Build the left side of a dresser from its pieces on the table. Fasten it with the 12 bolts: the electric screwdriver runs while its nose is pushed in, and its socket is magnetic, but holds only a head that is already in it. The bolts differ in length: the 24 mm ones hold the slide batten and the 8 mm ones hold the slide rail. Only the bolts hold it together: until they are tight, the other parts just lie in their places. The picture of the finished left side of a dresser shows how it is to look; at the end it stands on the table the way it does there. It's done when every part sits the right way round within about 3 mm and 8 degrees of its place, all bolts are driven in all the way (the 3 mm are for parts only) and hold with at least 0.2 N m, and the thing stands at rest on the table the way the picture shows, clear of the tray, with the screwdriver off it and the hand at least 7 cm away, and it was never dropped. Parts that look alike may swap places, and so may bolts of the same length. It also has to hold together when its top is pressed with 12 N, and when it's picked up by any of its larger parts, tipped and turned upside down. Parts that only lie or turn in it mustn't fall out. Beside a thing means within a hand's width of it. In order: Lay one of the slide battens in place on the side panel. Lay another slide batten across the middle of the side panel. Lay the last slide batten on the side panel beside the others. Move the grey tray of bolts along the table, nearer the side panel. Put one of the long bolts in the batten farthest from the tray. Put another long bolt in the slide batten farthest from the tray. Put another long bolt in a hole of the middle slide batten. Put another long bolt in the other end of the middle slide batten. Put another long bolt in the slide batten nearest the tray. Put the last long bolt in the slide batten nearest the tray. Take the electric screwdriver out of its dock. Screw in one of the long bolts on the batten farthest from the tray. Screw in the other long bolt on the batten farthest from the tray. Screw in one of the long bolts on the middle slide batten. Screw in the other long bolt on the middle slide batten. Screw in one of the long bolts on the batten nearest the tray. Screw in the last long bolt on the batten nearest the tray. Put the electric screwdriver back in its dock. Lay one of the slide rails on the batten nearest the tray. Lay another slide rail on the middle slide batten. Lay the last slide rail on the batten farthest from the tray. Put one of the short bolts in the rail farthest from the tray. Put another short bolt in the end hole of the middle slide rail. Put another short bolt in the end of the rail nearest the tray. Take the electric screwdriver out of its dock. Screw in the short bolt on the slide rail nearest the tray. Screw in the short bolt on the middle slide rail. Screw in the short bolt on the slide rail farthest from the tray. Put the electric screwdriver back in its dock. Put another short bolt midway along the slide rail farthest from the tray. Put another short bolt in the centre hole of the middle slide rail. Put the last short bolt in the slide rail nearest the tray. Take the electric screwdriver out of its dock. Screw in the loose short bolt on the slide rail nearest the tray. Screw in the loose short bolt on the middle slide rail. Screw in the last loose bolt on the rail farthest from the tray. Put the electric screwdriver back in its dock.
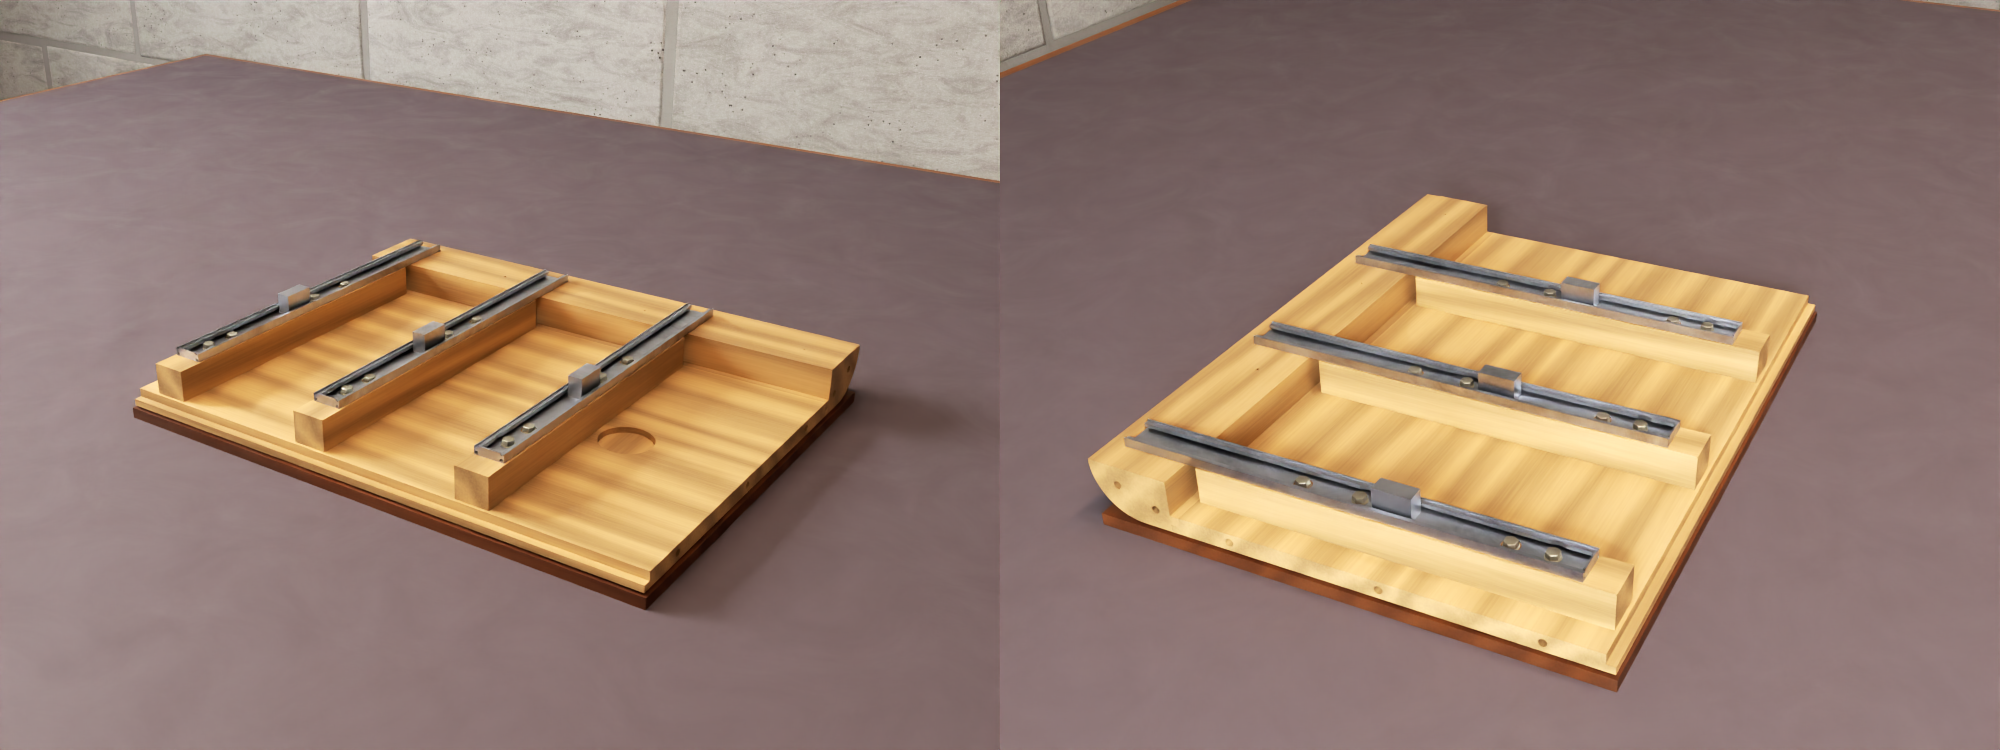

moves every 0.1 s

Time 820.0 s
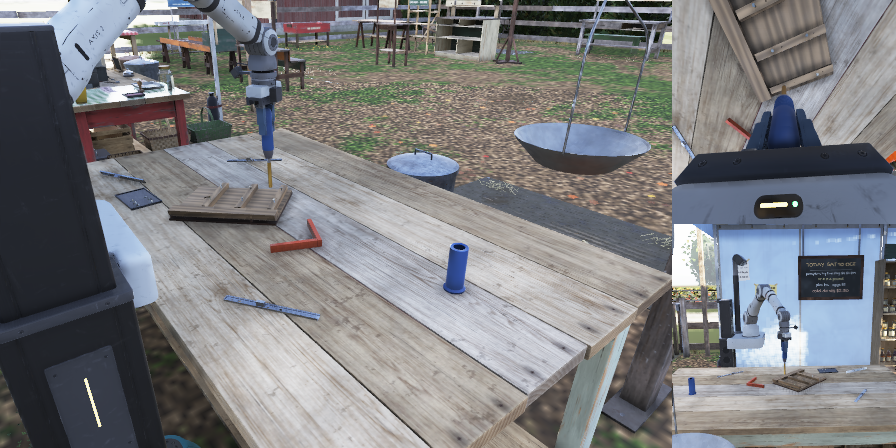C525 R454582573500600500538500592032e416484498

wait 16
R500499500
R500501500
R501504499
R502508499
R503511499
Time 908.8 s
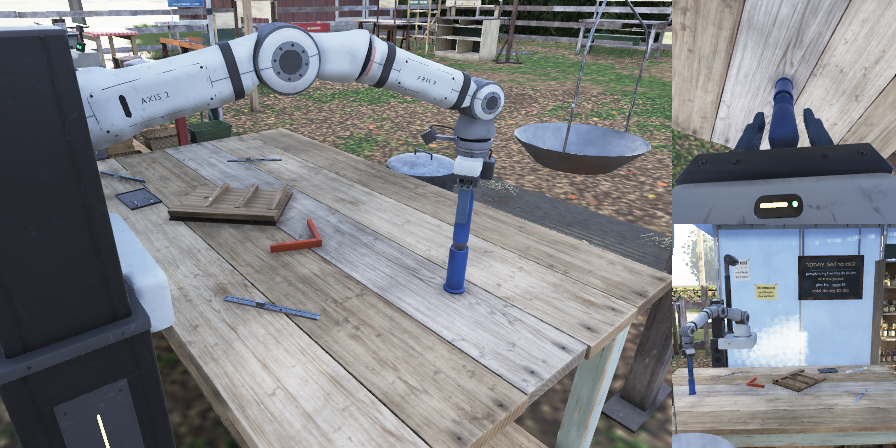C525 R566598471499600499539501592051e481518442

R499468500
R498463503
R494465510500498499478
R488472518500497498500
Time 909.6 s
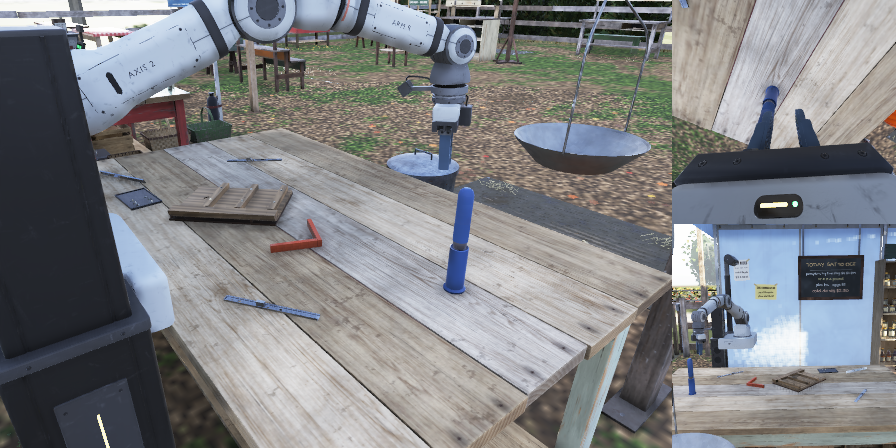C525 R556577487504600499530500595029e471500450

R473502545500494496500
R474505544500493496500
R475509542500493497500
R475515541499494497500
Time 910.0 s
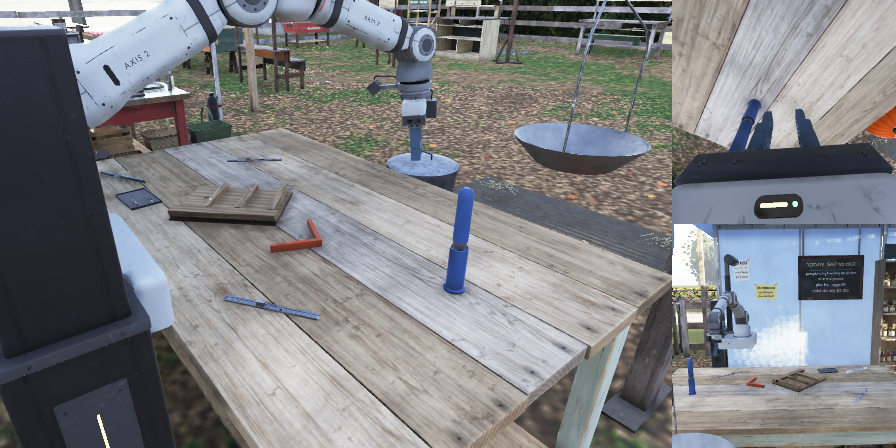C525 R546578504509600499522499598029e464496459

R476519540499494497500
R477521540500494497500
R479525538500494497500
R480529535500494497500
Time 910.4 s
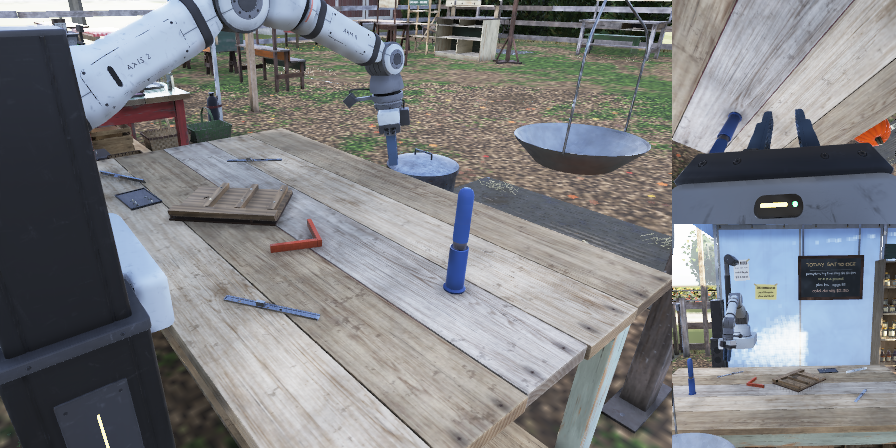C525 R535588524514599499512500599029e459500469

R480532534500495497500
R480533533500495497500
R481534532500495497500
R481535532500495497500
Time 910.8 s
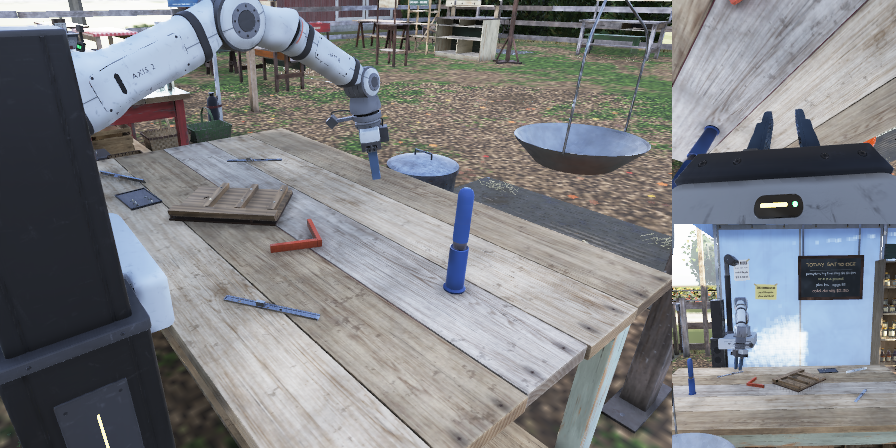C525 R527603538519598499504500600029e456508478

R482536532500495497500
R483538531500496498500
R484537528500496498500
R486532525500496498500
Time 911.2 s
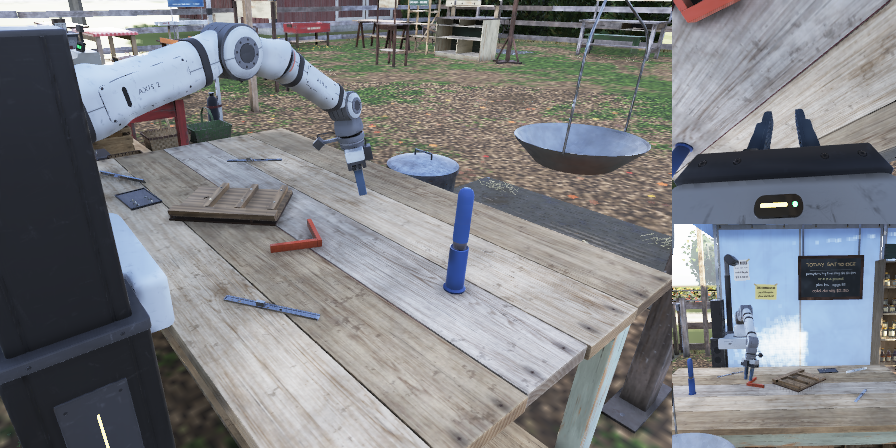C525 R519619551522598500497501600029e452522487

R489524519500497498500
R493516512
R496508506
hold
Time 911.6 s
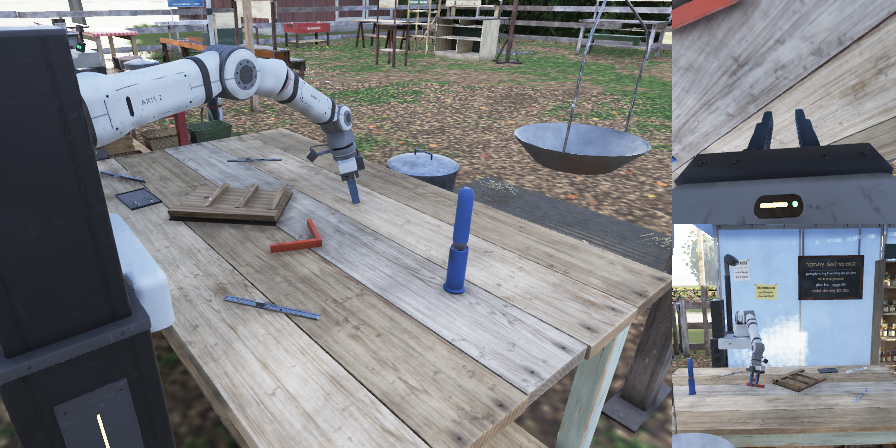C525 R516627557524597500495501600029e450531490

hold
hold
hold
hold
R500500500500499500500
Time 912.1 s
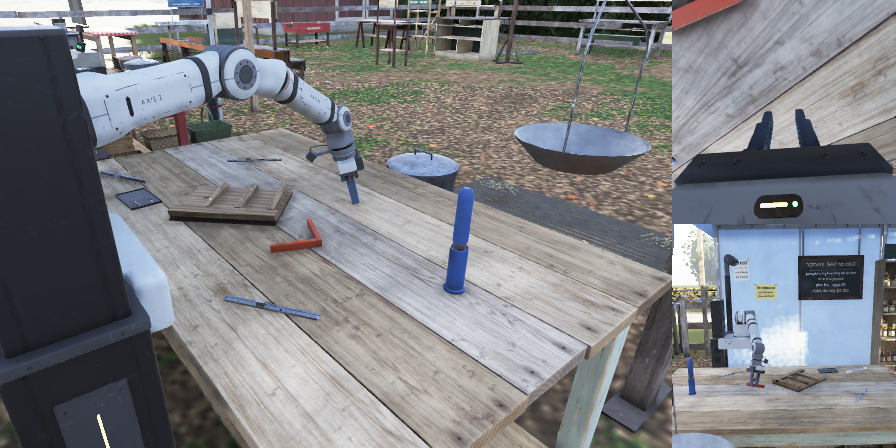C525 R516627557524597501494501600029e450531490

B503500500
B507500500
B511500500
B515500500
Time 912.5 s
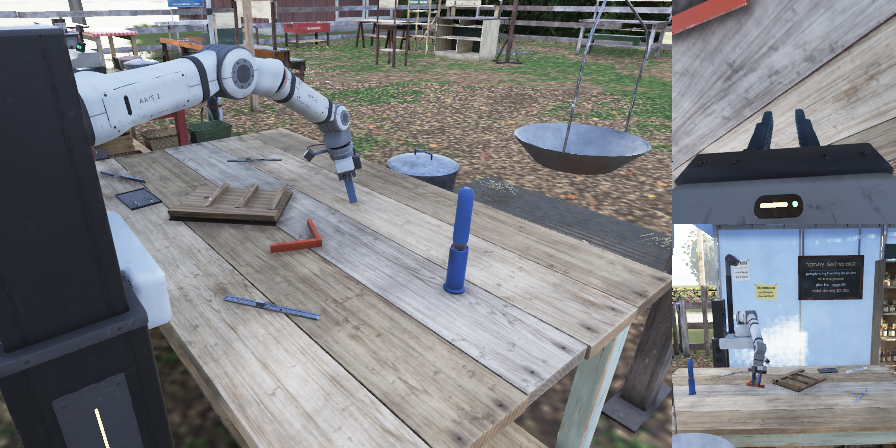C525 R513627560524597501494501600029e448531492

B518500500
B522500500
B527500500
B530500500
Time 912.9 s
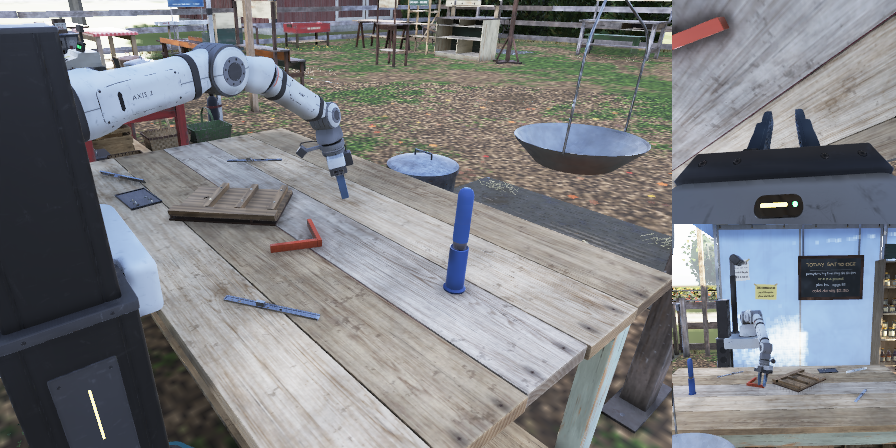C525 R507627569524597501494501600029e443531500

B533500500
B537500500
B540500500
B543500500
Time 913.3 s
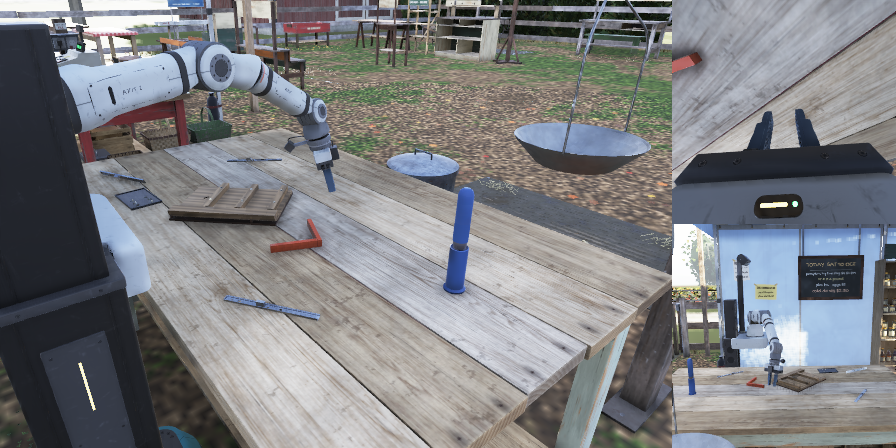C525 R498627582524597501494501600029e434531513

B546500500
B548500500
B550500500
B552500500
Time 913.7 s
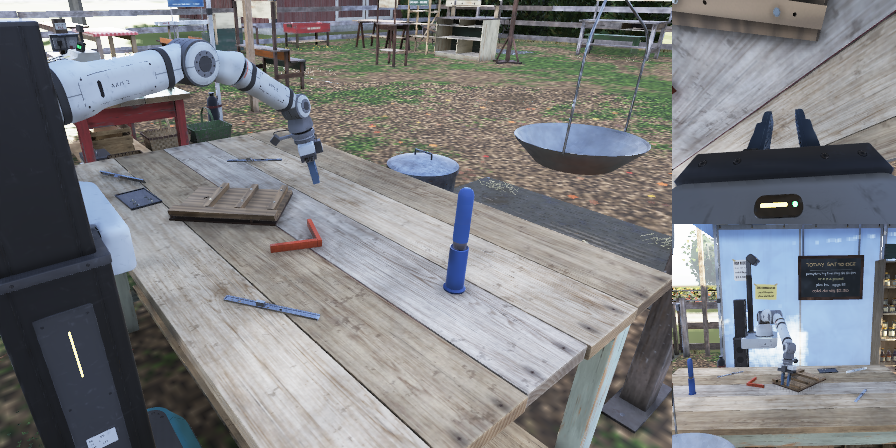C525 R485627599524597501494501600029e421531529

B553500500
B555500500
B556500500
B557500500
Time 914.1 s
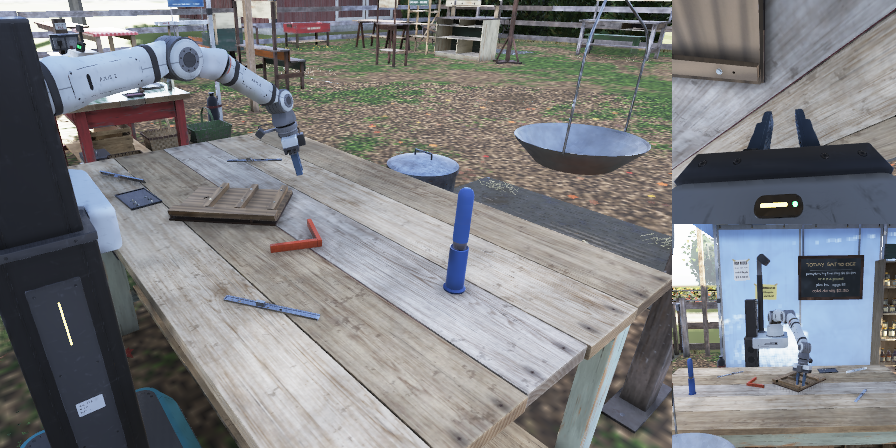C525 R471627618524597501494501600029e407531548

B557500500
B557500500
B557500500
B557500500
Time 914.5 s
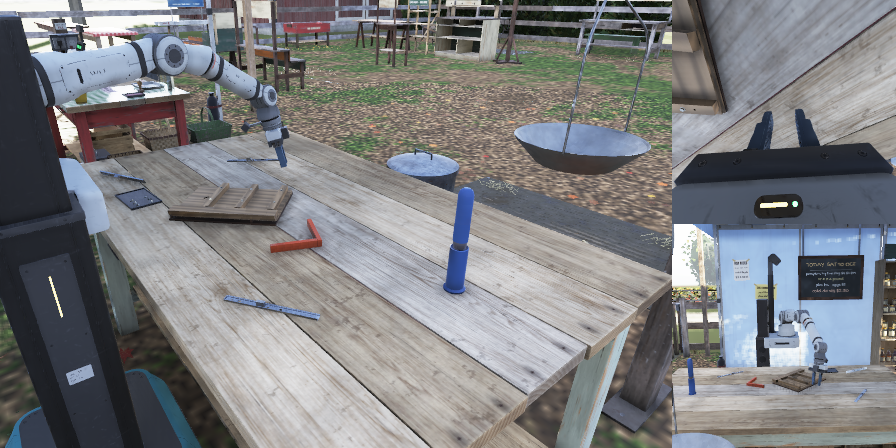C525 R458627636524597501494501600029e393531568

B556500500
B555500500
B553500500
B551500500
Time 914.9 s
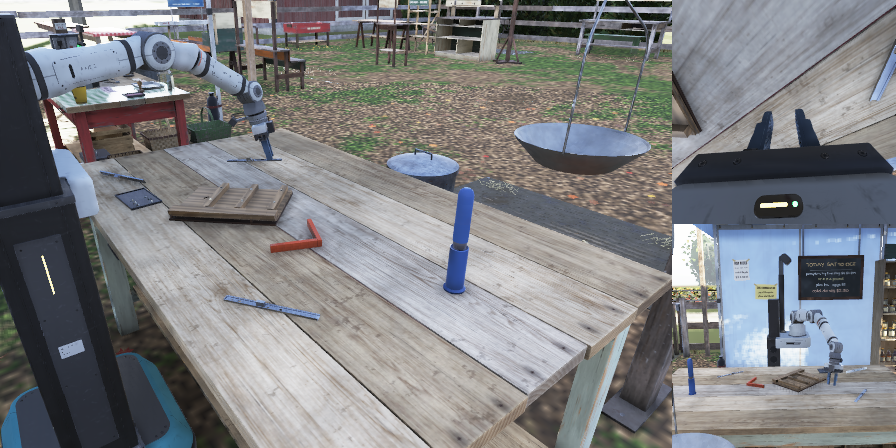C525 R442627657524597501494501600029e379531588

B550500500
B548500500
B545500500
B543500500
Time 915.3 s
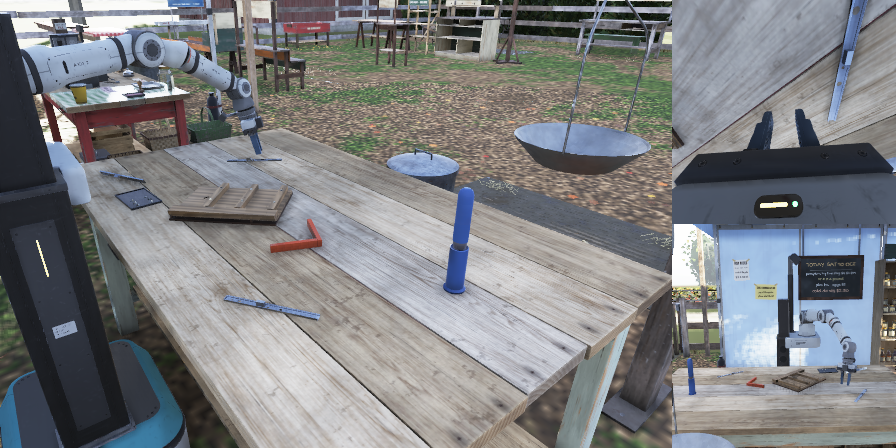C525 R432627672524597501494501600029e367531604

B540500500
B537500500
B534500500
B530500500
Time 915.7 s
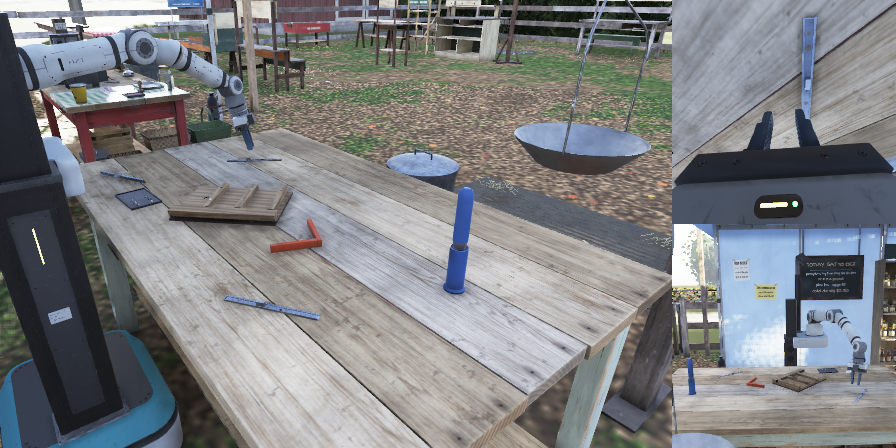C525 R422627685524597501494501600029e357531618

B526500500
B523500500
B519500500
B515500500
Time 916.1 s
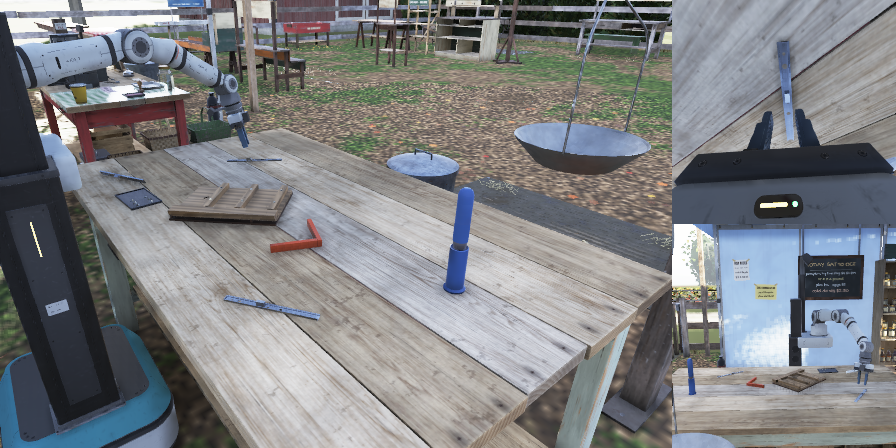C525 R416627694524597501494501600029e351531626

B511500500
B507500500
hold
hold
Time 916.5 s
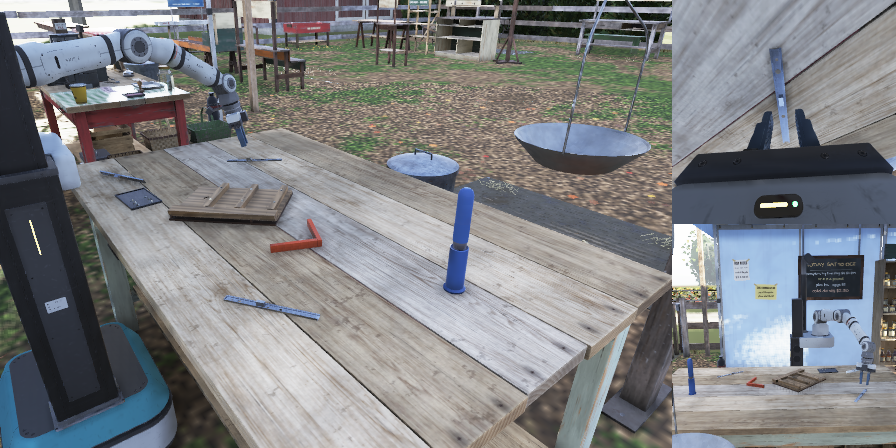C525 R414627696524597501494501600029e349531628

hold
hold
hold
hold
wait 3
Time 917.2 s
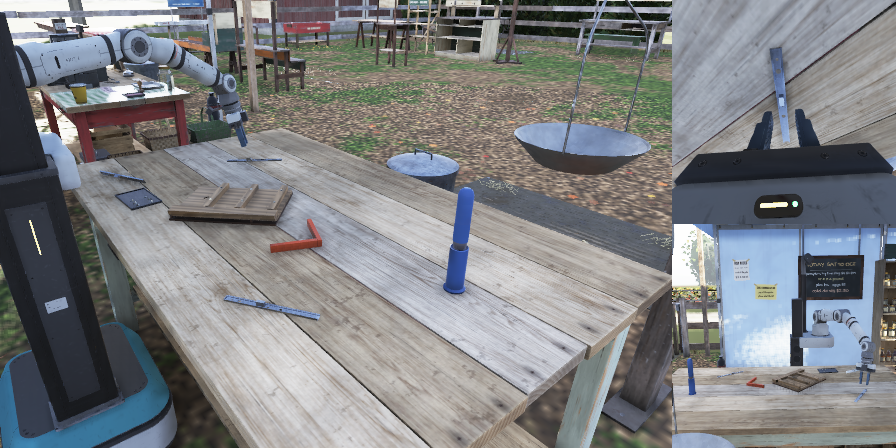C525 R414627696524597501494501600029e349531628

hold
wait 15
R500502500
R500505499
R500511499
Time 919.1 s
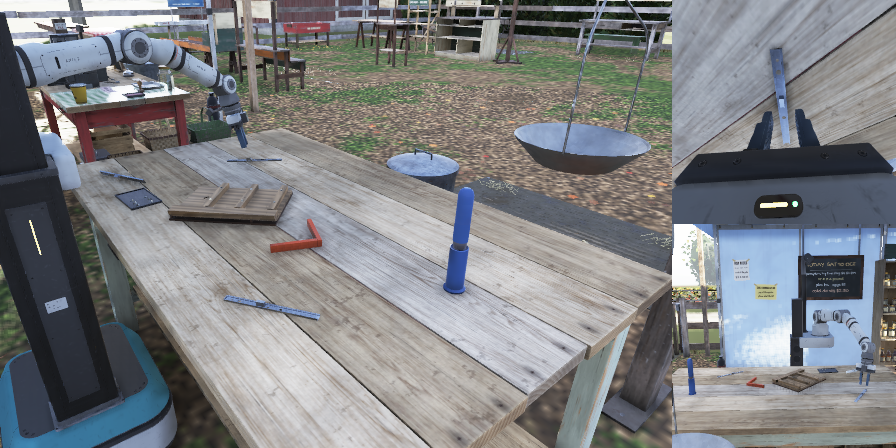C525 R414628696524597501494501600029e349531628

R499518498
R499521498
R500521498
R500518499
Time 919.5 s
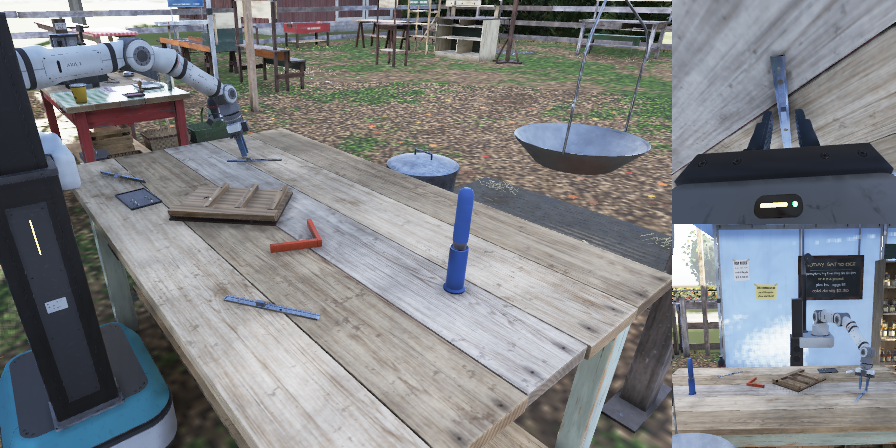C525 R414637695524597501494501600029e350537629

R499515499
R500510500
R500506500
R500503500
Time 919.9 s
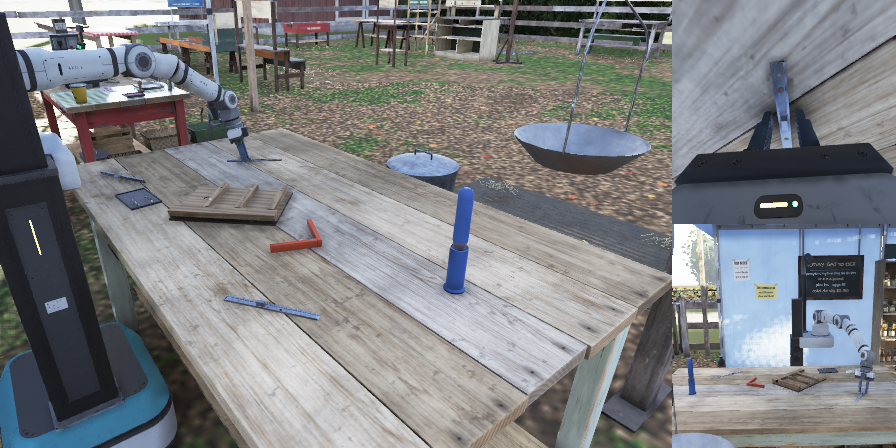C525 R414641695524597501494501600029e350541629

hold
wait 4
R500500500500500500470
hold
hold
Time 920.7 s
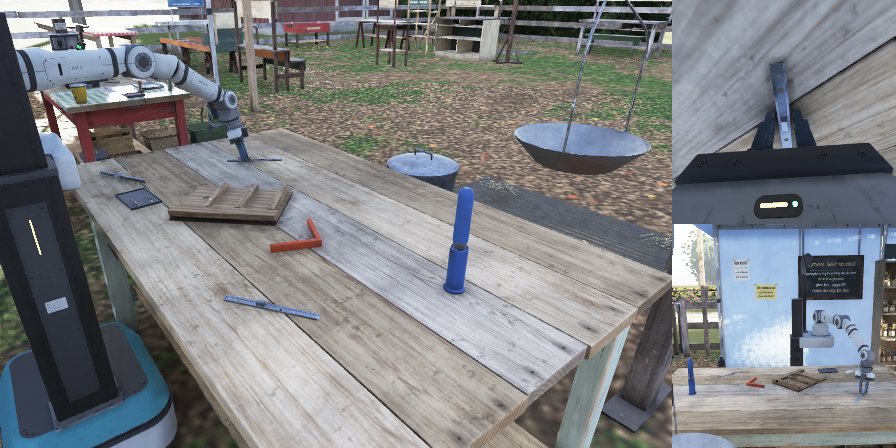C525 R414641695524597501494501600019e350542629

hold
hold
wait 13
R500498500
R500495500
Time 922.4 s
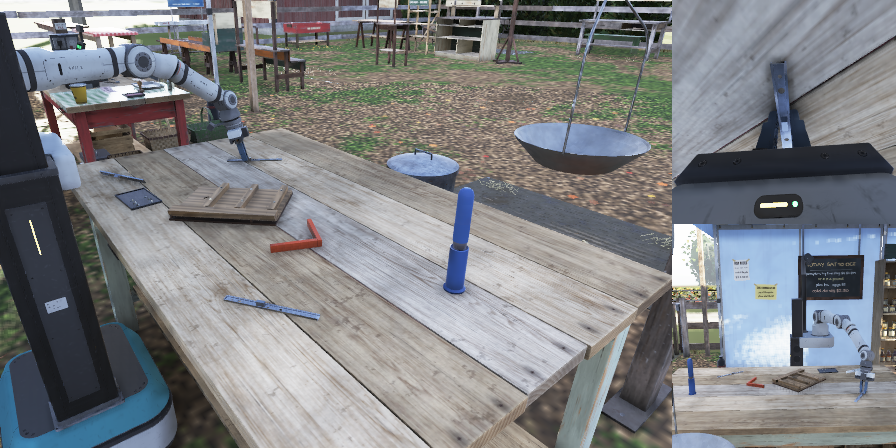C525 R414641695524597501494501600015e350541629

R499490500
R499486500500501500500
R496483499500504500500
R492483496500507500500
